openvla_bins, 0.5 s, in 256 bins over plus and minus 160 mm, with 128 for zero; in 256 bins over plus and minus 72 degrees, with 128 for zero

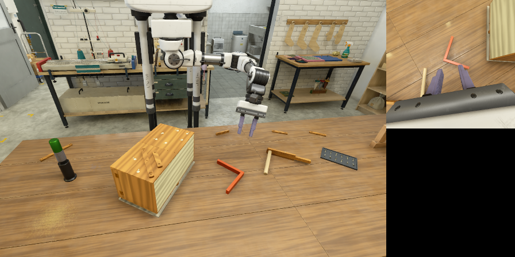R 213 16 791, -22 97 10, -97 -22 5, 36. Base. Camera 1380, 2 -84 -54

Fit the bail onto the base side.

200 141 179 109 141 134 84 128 128 128
